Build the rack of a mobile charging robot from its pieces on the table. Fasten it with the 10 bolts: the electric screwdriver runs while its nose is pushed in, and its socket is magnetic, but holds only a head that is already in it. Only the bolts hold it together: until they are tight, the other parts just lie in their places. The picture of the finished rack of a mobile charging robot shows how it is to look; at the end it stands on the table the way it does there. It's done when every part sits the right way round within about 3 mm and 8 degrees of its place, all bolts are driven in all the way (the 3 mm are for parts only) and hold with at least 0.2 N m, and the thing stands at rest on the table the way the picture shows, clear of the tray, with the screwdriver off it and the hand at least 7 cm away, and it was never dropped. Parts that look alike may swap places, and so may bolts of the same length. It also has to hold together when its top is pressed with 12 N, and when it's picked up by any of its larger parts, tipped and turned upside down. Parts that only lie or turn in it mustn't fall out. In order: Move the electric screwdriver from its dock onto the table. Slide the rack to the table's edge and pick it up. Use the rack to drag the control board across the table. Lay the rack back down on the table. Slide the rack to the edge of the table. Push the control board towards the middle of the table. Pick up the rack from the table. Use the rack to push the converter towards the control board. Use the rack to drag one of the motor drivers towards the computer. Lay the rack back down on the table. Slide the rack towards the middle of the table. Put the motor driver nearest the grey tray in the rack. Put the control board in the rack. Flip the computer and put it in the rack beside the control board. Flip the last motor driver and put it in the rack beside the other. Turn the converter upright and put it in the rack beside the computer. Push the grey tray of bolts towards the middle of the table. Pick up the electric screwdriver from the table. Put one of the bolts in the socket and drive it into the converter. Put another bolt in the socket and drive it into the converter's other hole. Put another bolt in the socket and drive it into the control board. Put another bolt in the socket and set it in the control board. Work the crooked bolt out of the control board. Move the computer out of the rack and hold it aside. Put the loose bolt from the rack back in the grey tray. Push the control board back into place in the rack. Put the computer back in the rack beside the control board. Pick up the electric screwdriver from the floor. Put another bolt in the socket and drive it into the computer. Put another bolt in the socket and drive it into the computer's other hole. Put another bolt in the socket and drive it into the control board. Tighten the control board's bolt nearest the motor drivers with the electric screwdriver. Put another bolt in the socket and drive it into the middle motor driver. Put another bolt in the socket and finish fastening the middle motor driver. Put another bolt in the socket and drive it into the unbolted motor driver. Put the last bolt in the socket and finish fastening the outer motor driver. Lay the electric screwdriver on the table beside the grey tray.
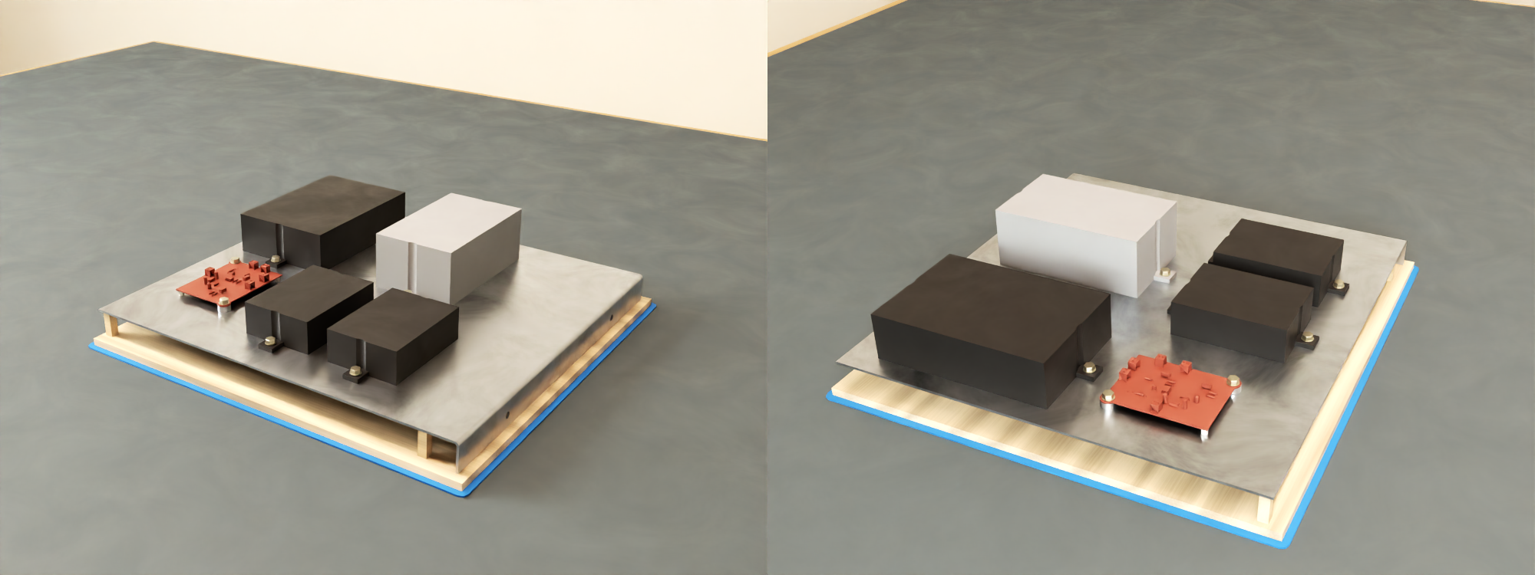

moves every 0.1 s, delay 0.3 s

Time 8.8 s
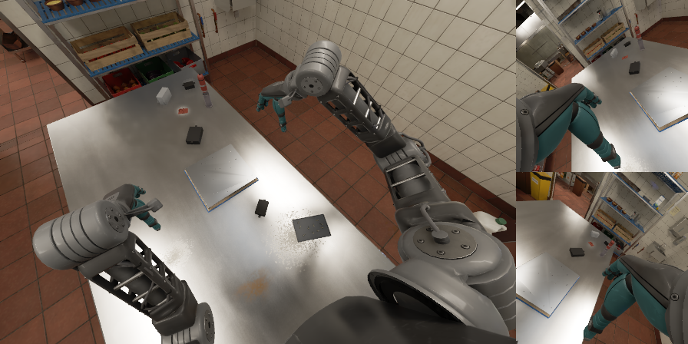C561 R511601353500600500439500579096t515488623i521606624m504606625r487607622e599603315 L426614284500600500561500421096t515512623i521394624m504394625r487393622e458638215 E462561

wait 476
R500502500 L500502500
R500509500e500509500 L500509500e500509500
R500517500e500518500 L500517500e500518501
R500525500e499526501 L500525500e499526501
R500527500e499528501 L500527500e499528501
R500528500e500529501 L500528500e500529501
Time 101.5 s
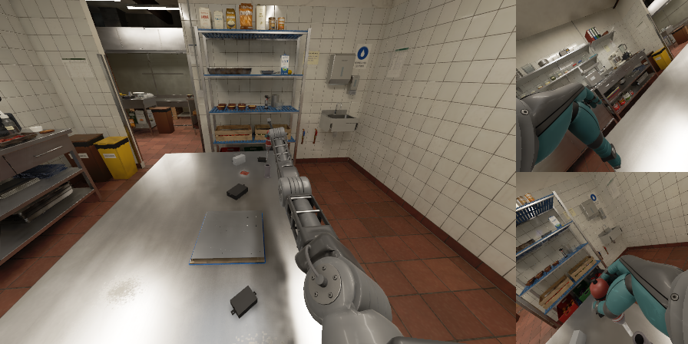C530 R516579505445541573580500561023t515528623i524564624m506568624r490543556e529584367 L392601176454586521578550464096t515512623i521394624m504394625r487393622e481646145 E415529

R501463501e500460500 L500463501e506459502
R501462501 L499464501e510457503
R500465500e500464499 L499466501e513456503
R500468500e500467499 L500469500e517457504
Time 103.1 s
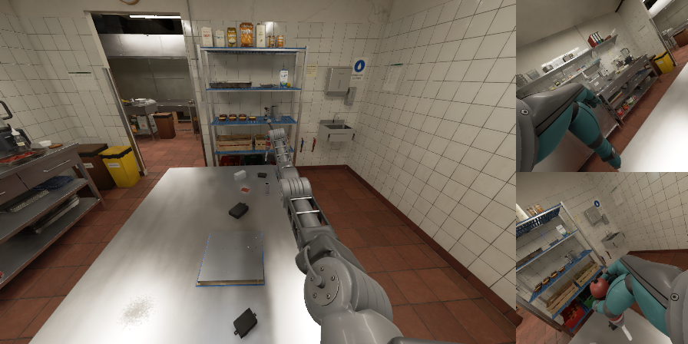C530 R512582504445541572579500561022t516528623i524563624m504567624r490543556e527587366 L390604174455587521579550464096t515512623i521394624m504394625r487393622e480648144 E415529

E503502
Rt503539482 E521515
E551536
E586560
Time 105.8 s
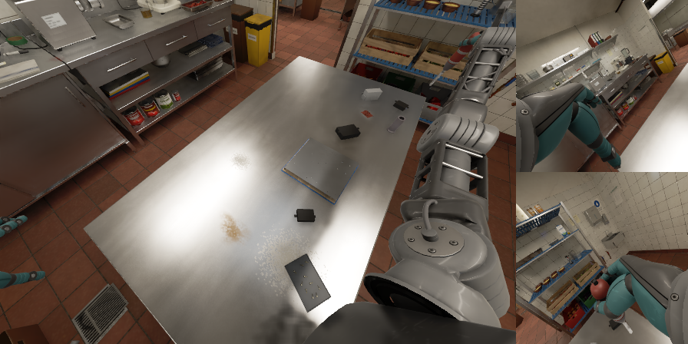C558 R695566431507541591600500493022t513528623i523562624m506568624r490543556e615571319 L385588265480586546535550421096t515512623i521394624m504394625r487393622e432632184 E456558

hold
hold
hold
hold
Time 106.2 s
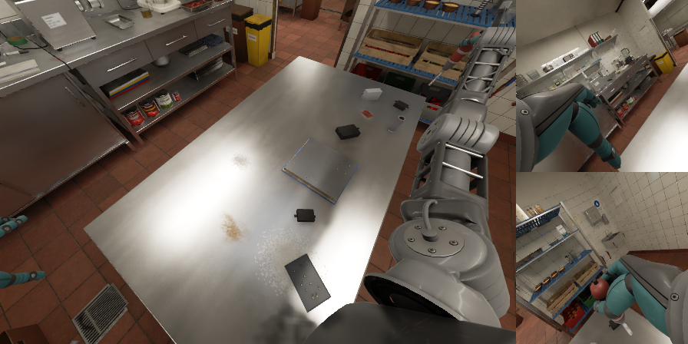C558 R695566431507541591600500493022t514528623i523562624m507568624r490543556e615571319 L385588265480586546535550421096t515512623i521394624m504394625r487393622e432632184 E456558

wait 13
Rt507539482
hold
hold
hold
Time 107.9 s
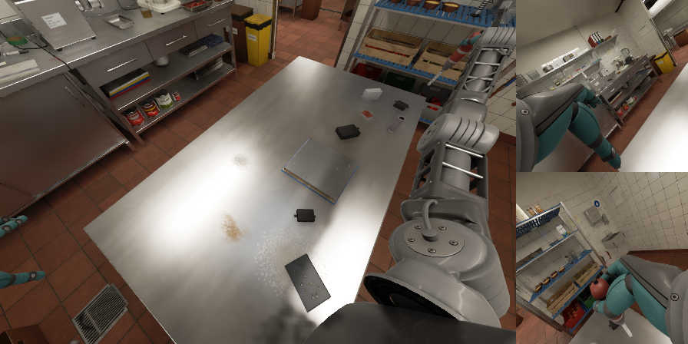C558 R695566431507541591600500493022t515528623i523562624m507567624r490543556e615571319 L385588265480586546535550421096t515512623i521394624m504394625r487393622e432632184 E456558

hold
hold
Rt504540482
hold
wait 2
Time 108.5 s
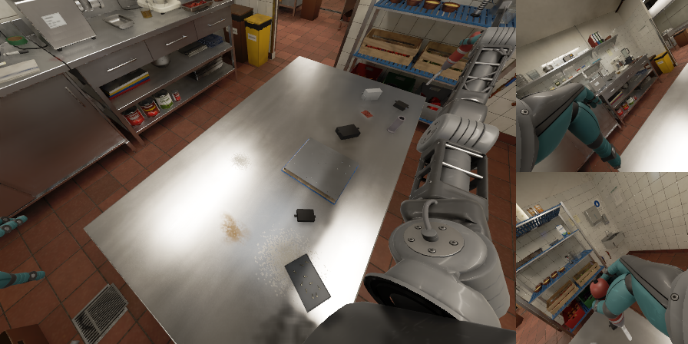C558 R695566431507541591600500493022t517528624i523562624m507567624r490543556e615571319 L385588265480586546535550421096t515512623i521394624m504394625r487393622e432632184 E456558

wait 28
Rt504539482
hold
hold
hold
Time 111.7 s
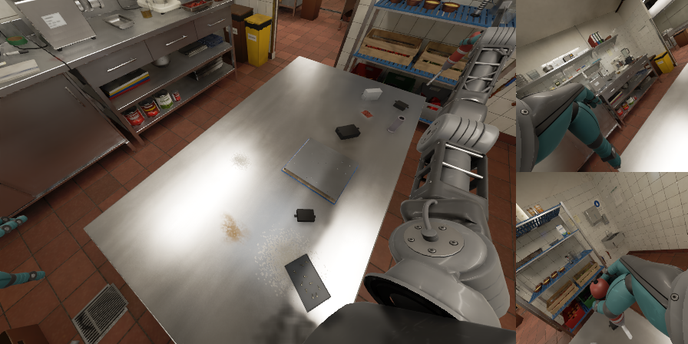C558 R695566431507541591600500493022t516528624i523562624m507567624r490543556e615571319 L385588265480586546535550421096t515512623i521394624m504394625r487393622e432632184 E456558

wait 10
Rt505539482
hold
hold
hold
hold
hold
hold
hold
hold
hold
Rt506539482
hold
hold
hold
hold
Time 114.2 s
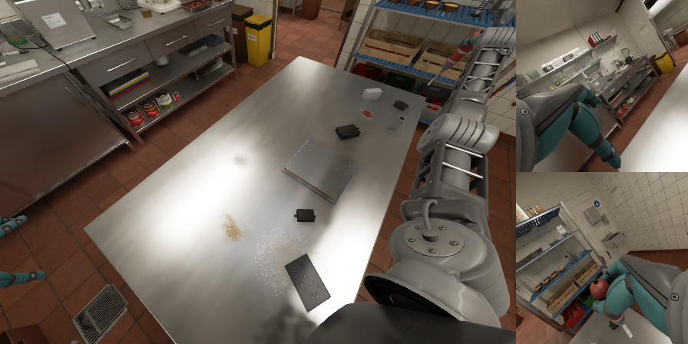C558 R695566431507541591600500493022t515528623i523562624m507567624r490543556e615571319 L385588265480586546535550421096t515512623i521394624m504394625r487393622e432632184 E456558

hold
hold
hold
Rt505539482
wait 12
Rt504539482
hold
hold
R500499501
R492499501501499500500t505539482
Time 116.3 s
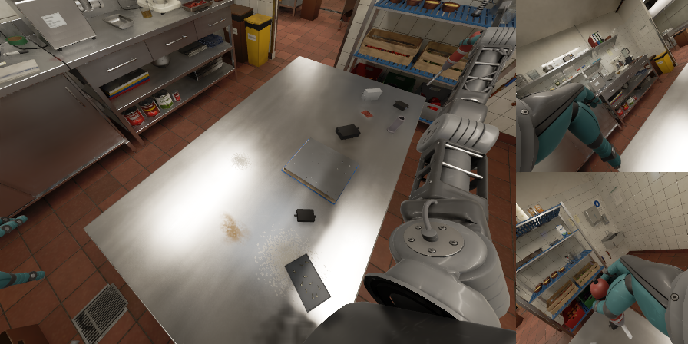C558 R695566431507541591600500493022t515528623i523562624m507567624r490543556e615571319 L385588265480586546535550421096t515512623i521394624m504394625r487393622e432632184 E456558

R484500499503499500500
R471505497505498501500
R459507494508497501500
R451508493509496500500t506539482
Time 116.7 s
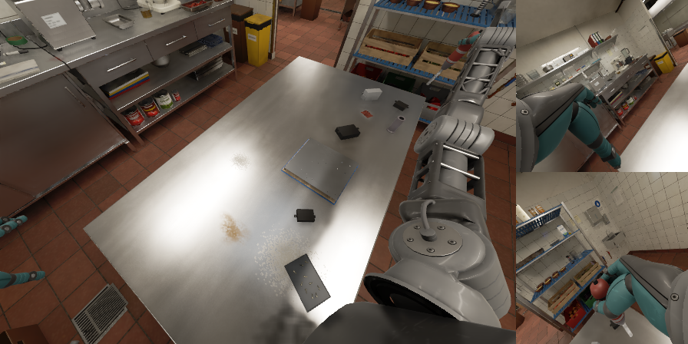C558 R693565432506540592600500494022t515528623i523562624m507567624r490543556e614572319 L385588265480586546535550421096t515512623i521394624m504394625r487393622e432632184 E456558

R448509492510496500500
R447508493511495500500
R446508494511495501500
R445507495511495501500
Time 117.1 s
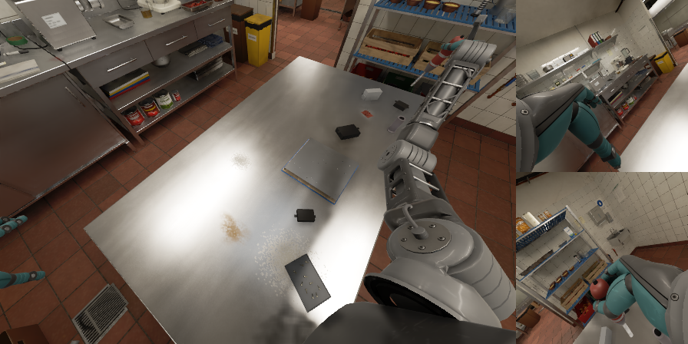C558 R676568429502530595600501498022t515528623i523562624m507567624r490543556e604595320 L385588265480586546535550421096t515512623i521394624m504394625r487393622e432632184 E456558

R444507495511494500500e468534485
R444508494511494500500
R445510493511494500500
R446511491512494501500e467529478
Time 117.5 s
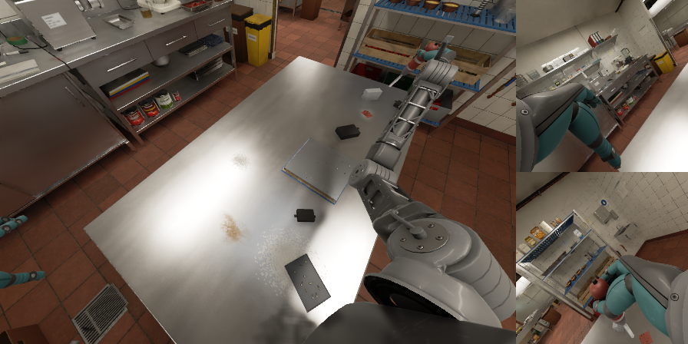C558 R654571427496515599600501504021t515528623i523562624m507567624r490543556e589612316 L385588265480586546535550421096t515512623i521394624m504394625r487393622e432632184 E456558

R447511488513494501500
R451510485507491499500
R454510484498488497500
R461509482492486495500e520517471
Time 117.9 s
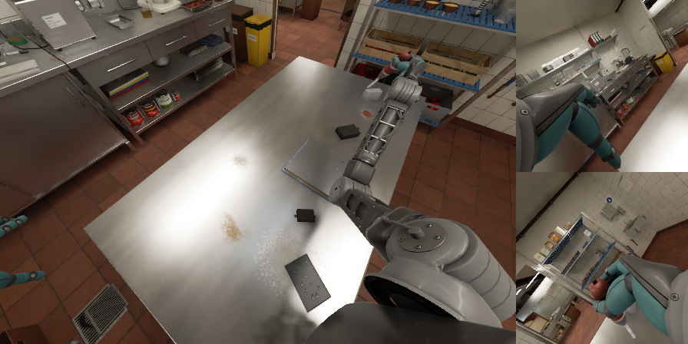C558 R632576423488500599599500512021t515528623i523562624m507567624r490543556e575625309 L385588265480586546535550421096t515512623i521394624m504394625r487393622e432632184 E456558

R464510481489485495500
R468510479488485494500
R470511478487485494500
R470512476487484494500e530504478 L500500501
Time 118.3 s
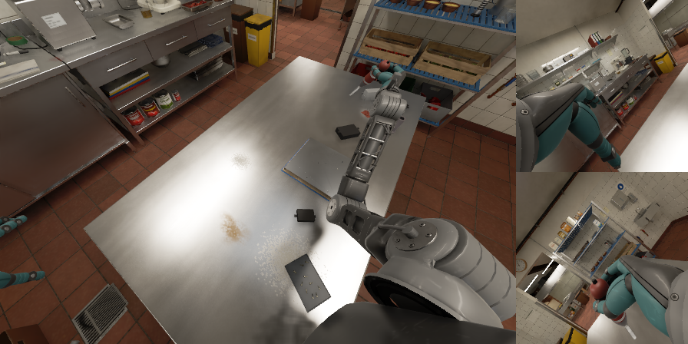C558 R613580416472504596596497528021t515528623i523562624m507566624r490543556e573634297 L385588265480586546535550421096t515512623i521394624m504394625r487393622e432632184 E456558

R467512475487484494500
R464512474488485494500
R460512474488485494500e517501484
R457512474489485494500
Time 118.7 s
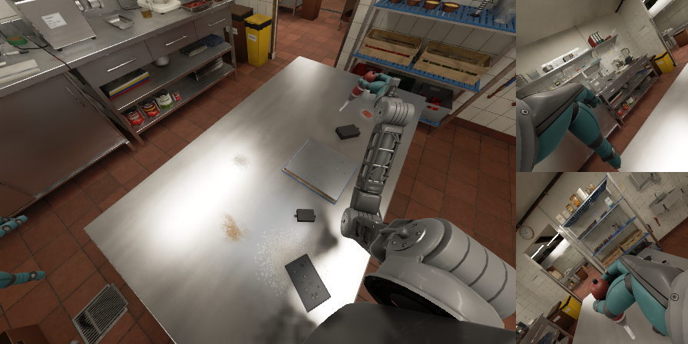C558 R600586406454523586588497548020t515529623i523561624m507566624r490543556e583637287 L385588266480586546535550421096t515512623i521394624m504394625r487393622e432632184 E456558

R456512475492485495500
R455512476495485496500
R454512477497486496500e503504484
R453512478498486496500
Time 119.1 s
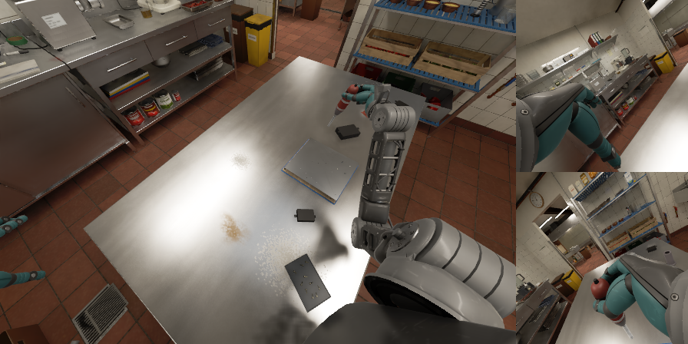C558 R583592394441539571576499565020t515529623i523561624m507566624r490543556e589638280 L385588266480586546535550421096t515512623i521394624m504394625r487393622e432632184 E456558

R453511479499487496500i498484493
R452509479499487497500
R450509479499488497500
R450510479499489497500e498502493
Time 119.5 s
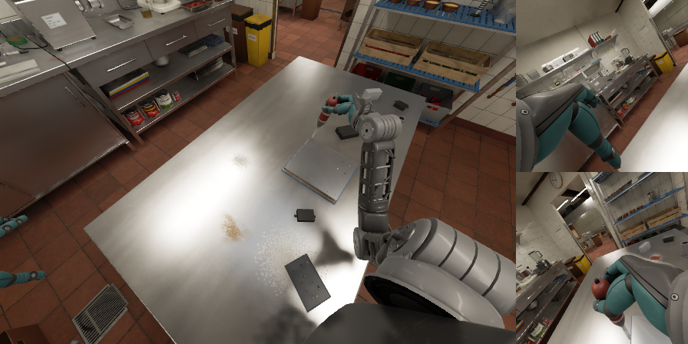C558 R563597385431545556562498578019t516529623i523561624m507566624r490543556e590640273 L385588266480586546535550421096t515512623i521394624m504394625r487393622e432632184 E456558

R451510480499489497500t505537483
R452509480498489498500i497486494
R452509480498489498500
R451509480499489497500
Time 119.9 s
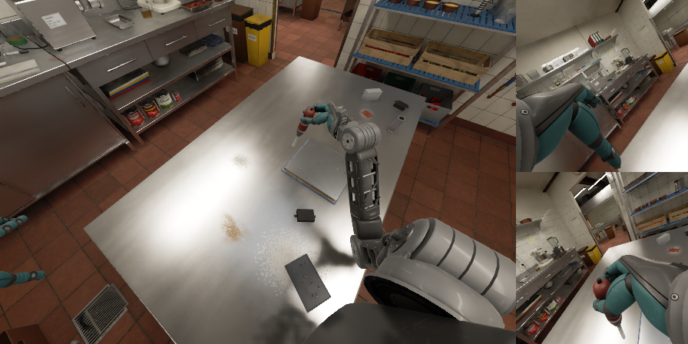C558 R542602376425549544549496587018t516530623i524560623m507566624r490543556e588642269 L385588266480586546535550421096t515512623i521394624m504394625r487393622e432632184 E456558

R451510480499489497500
R451509481499489497500e492501505
R451509481499489498500t503536483
R451509481499489498500
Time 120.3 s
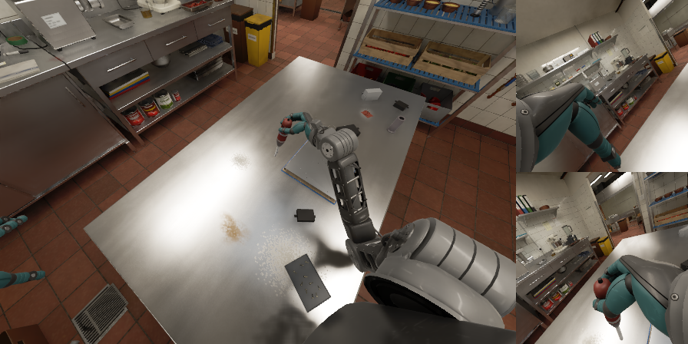C558 R522606367421553531535496594018t517530623i523560623m507566624r490543556e585643269 L385588266480586546535550421096t515512623i521394624m504394625r487393622e432632184 E456558

R451509480499489497500
R451510480499489497500
R451509480499489497500t502530486i498486495m499478490e485500511
R451509480499489497500t500522490m499484492
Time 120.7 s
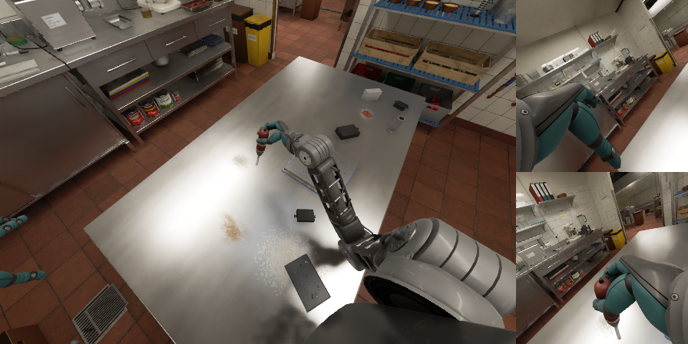C558 R501611359419556518520497598017t517531623i523559623m507566624r490543556e580643270 L385588266480586546535550421096t515512623i521394624m504394625r487393622e432632184 E456558

R451509480499489497500t501527485i498487495m500488495
R450510480498489498500t502529483i497487494m503487494
R450509481498490498500t502530483i497486494
R457507484499491498500i498484493m500487493e482496515
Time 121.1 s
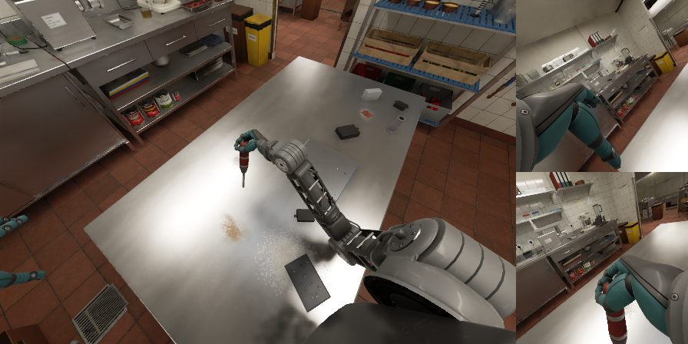C558 R480615350420560505505497600000t519543620i523552622m501554621r490544555e574643275 L385588266480586546535550421096t515512623i521394624m504394625r487393622e432632184 E456558

R467505487499493498500t502530482i499482492
R479504492499495498500i499481491m499488493e493496511
R486502494499497499500m503489494
R493501497500498499500t502531481i496483492m503489493
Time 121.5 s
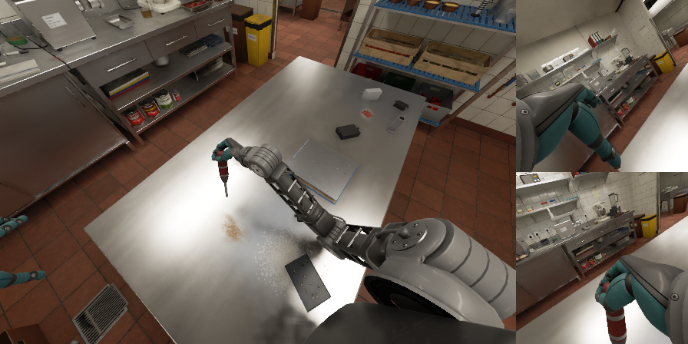C558 R461619342422562493491499600000t519544620i520554623m504552622r490544555e564643279 L385588266480586546535550421096t515512623i521394624m504394625r487393622e432632184 E456558

Rm500487492
Rt502532481m498486491
Ri496481491m499487492
Rt503531481
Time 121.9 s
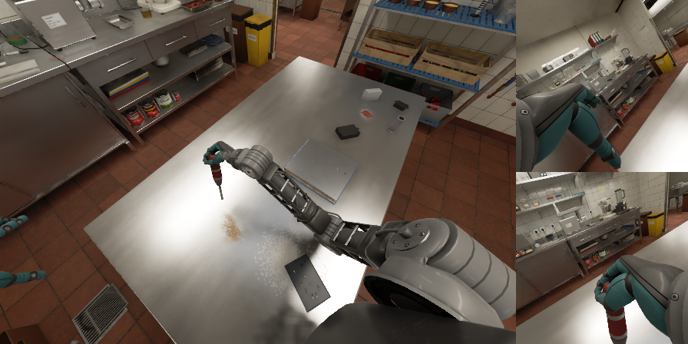C558 R456620340423563490487500599000t519545620i523553623m506552622r490544556e562642282 L385588266480586546535550421096t515512623i521394624m504394625r487393622e432632184 E456558

Rt503532481i496480490
Rm498486492
hold
Rm498485491
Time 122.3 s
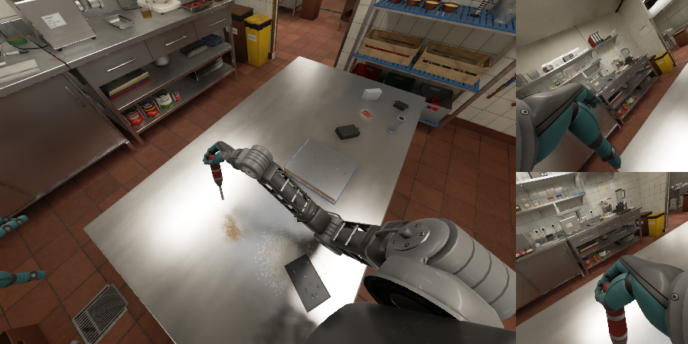C558 R456620340423563490487500599000t520545621i523553624m508551622r490544556e562642282 L385588266480586546535550421096t515512623i521394624m504394625r487393622e432632184 E456558

Rm500486492
Rt503533480m500487492
hold
hold
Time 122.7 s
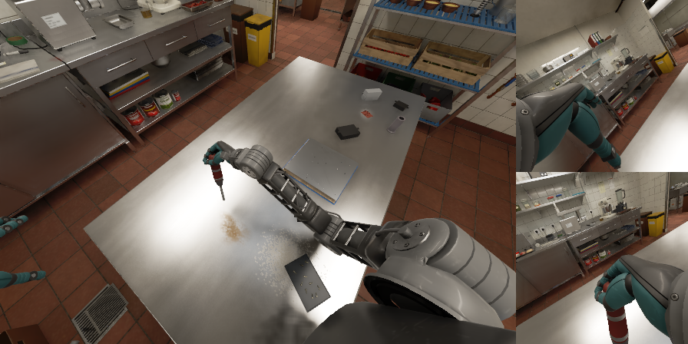C558 R456620340423563490487500599000t519544621i523553624m505551622r490544555e562642282 L385588266480586546535550421096t515512623i521394624m504394625r487393622e432632184 E456558

Rt504533480
Rm499486491
hold
hold
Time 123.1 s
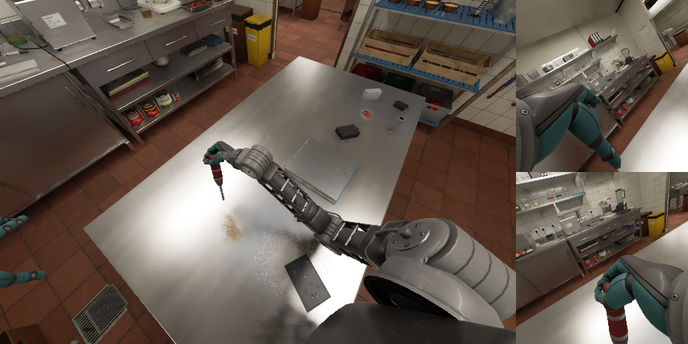C558 R456620340423563490487500599000t519545621i523553624m505551623r490544555e562642282 L385588266480586546535550421096t515512623i521394624m504394625r487393622e432632184 E456558

Rm498485491
Ri495479490
hold
hold
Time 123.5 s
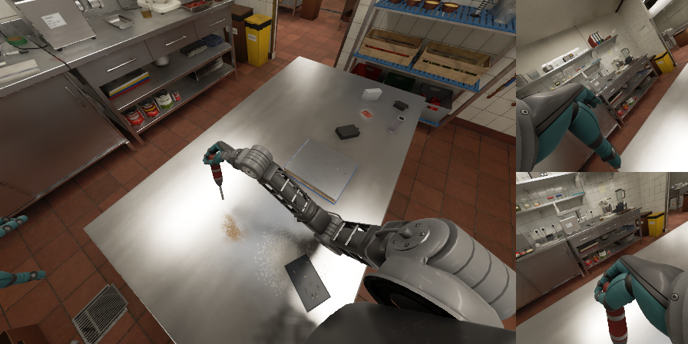C558 R456620340423563490487500599000t520545621i523553624m507551622r490544556e562642282 L385588266480586546535550421096t515512623i521394624m504394625r487393622e432632184 E456558

Rt504534479i494481490m498484490
Rt505534479
hold
Rm499485491
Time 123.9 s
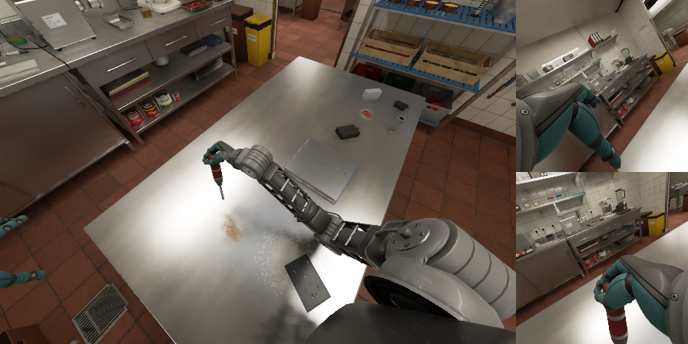C558 R456620340423563490487500599000t520544621i525552624m506551622r490544556e562642282 L385588266480586546535550421096t515512623i521394624m504394625r487393622e432632184 E456558

hold
hold
Rm500486491
hold
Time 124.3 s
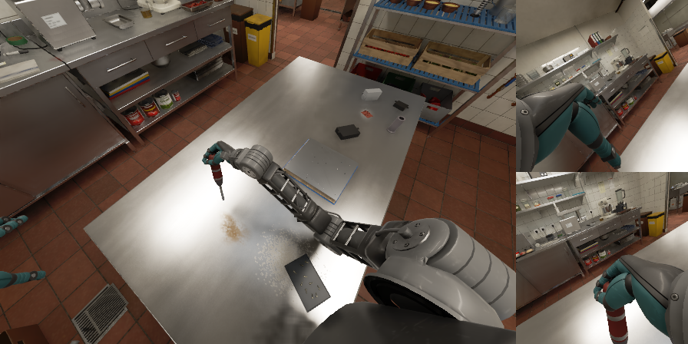C558 R456620340423563490487500599000t520544621i525552624m505551623r490544555e562642282 L385588266480586546535550421096t515512623i521394624m504394625r487393622e432632184 E456558

Rm500486492
Rt505533479m500487492
hold
Rm499486491
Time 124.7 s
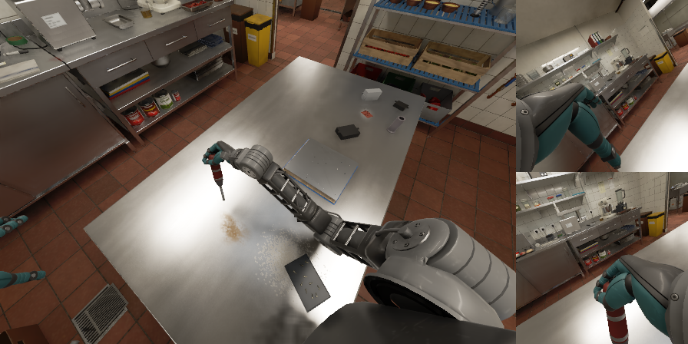C558 R456620340423563490487500599000t520545621i525552624m505551623r490544555e562642282 L385588266480586546535550421096t515512623i521394624m504394625r487393622e432632184 E456558

Rm498484490
Rt506533480i493481490m498484490
hold
hold
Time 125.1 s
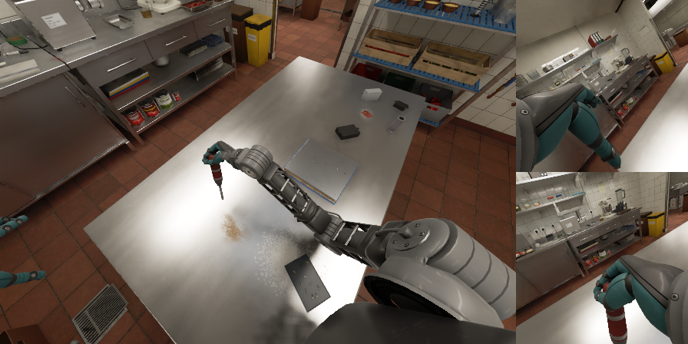C558 R456620340423563490487500599000t520545621i525552624m507551623r490544556e562642282 L385588266480586546535550421096t515512623i521394624m504394625r487393622e432632184 E456558

Rt506534479m499485491
hold
Ri493480490
Rm500486491
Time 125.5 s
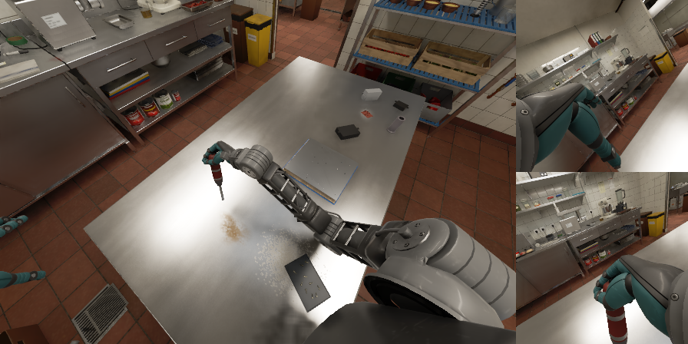C558 R456620340423563490487500599000t521545621i525552624m506551623r490544555e562642282 L385588266480586546535550421096t515512623i521394624m504394625r487393622e432632184 E456558

Ri493479489
Rt505533480i493478488m500486492
Rm500487492
hold
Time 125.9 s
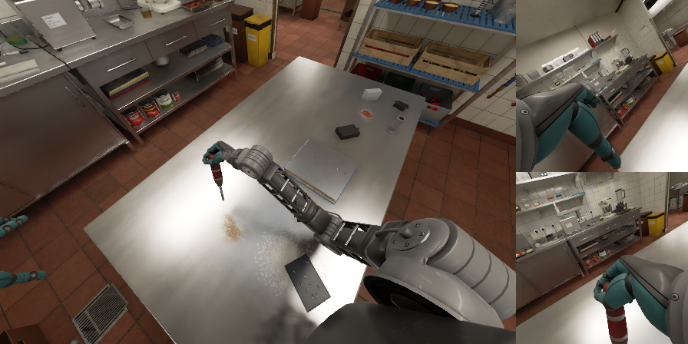C558 R456620340423563490487500599000t521545621i525553625m505551623r490544555e562642282 L385588266480586546535550421096t515512623i521394624m504394625r487393622e432632184 E456558

Rm499485491
Rt506533479m498484490
hold
hold
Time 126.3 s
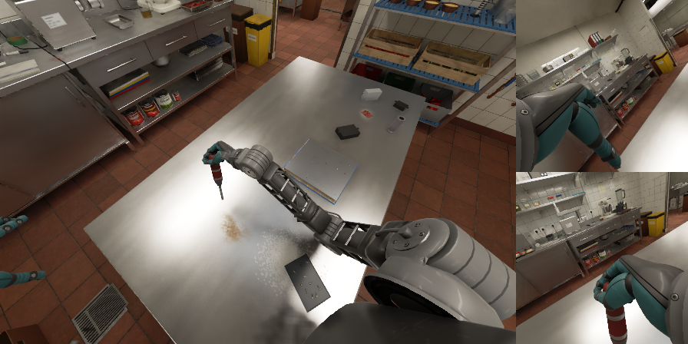C558 R456620340423563490487500599000t521545621i525553625m506551623r490544556e562642282 L385588266480586546535550421096t515512623i521394624m504394625r487393622e432632184 E456558

hold
hold
hold
hold
hold
hold
Rt507533479
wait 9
Rt507533480
hold
hold
hold
hold
hold
hold
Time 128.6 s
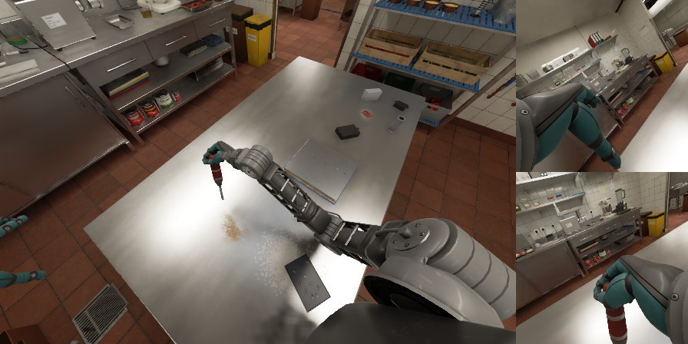C558 R456620340423563490487500599000t522545622i525553625m506551623r490544555e562642282 L385588266480586546535550421096t515512623i521394624m504394625r487393622e432632184 E456558

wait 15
Rm498485491
hold
hold
hold
hold
Rm498484490
hold
Rm498485491
hold
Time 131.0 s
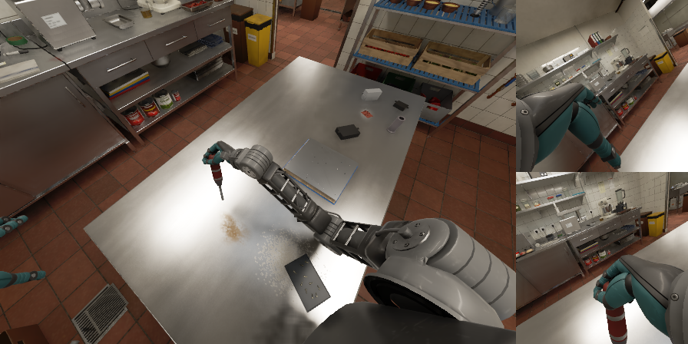C558 R456620340423563490487500599000t522545622i525553625m507551623r490544555e562642282 L385588266480586546535550421096t515512623i521394624m504394625r487393622e432632184 E456558

hold
hold
hold
hold
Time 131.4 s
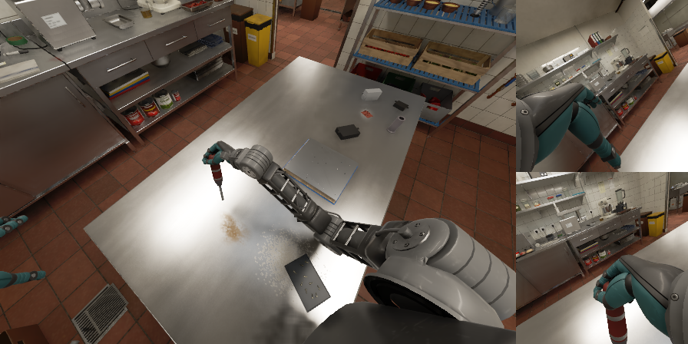C558 R456620340423563490487500599000t522545622i525553625m506550623r490544555e562642282 L385588266480586546535550421096t515512623i521394624m504394625r487393622e432632184 E456558

hold
hold
hold
hold
Rt506532480
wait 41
Rt506532481
hold
hold
hold
Rt506532480
hold
hold
hold
hold
hold
hold
hold
R499501500501502498500
R497503500502504495500
R494507499504507491500e491498505
R492509499506510488500e491495512
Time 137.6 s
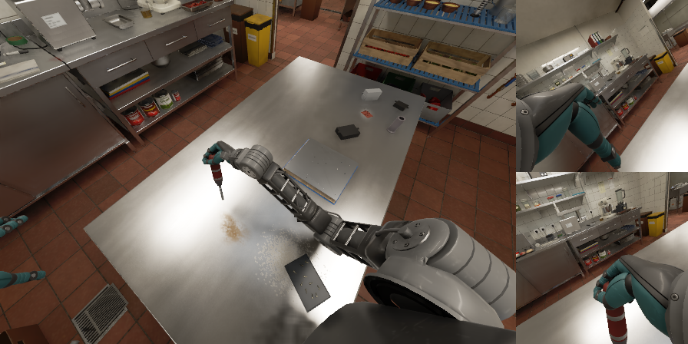C558 R456620340423563490487500599000t522545622i525553625m506550623r490544555e562642282 L385588266480586546535550421096t515512623i521394624m504394625r487393622e432632184 E456558

R491511499507512486500e488495512
R490511499507512486500e483494512
R490511499507512486500e483491516
R490511499507512486500
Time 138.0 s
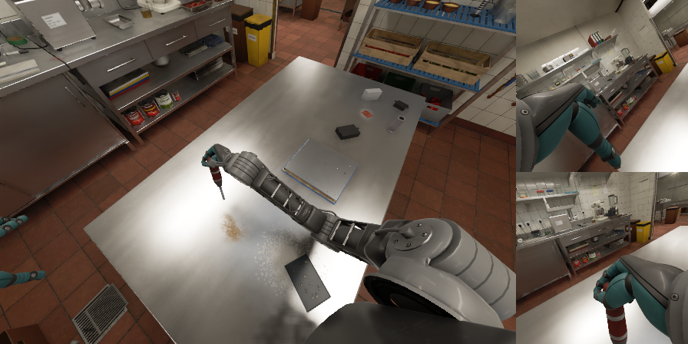C558 R454624340432573503498494600000t522545622i525553625m506550623r490544555e559641284 L385588266480586546535550421096t515512623i521394624m504394625r487393622e432632184 E456558

R490511500507512486500e478488515
R489512498507512486500t506532481e476487516
R490511500508513485500
R489512499507513485500
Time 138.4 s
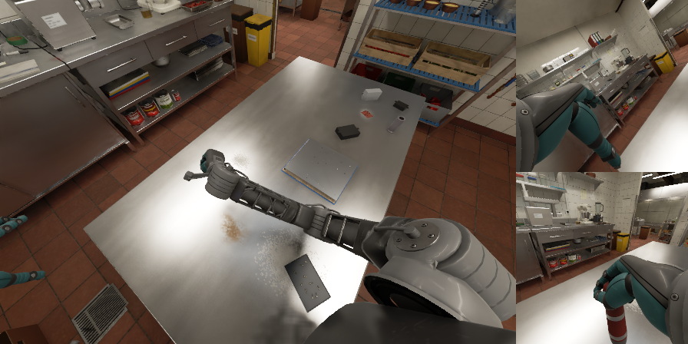C558 R451629341449583521513483598000t522545622i525553625m506550623r490544555e552638289 L385588266480586546535550421096t515512623i521394624m504394625r487393622e432632184 E456558

R488511498507512486500
R488511497507511486500
R487512497503504487500
R484515496498494488500
